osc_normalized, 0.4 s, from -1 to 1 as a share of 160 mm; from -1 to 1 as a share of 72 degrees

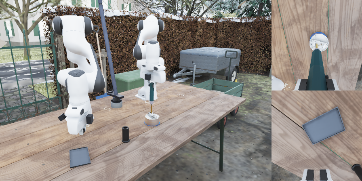R 465 -569 932, 0 1 -100, -64 77 1, 9. L 405 -12 1032, 0 -1 -100, 100 -4 0, 28. Camera 1232 -954 1387, -69 66 -30, 69 72 0

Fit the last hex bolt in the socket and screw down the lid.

[0.000, 0.000, 0.000, 0.000, 0.000, 0.000, 0.76, 0.006, 0.003, -0.018, 0.000, 0.000, 0.000, 0.99]
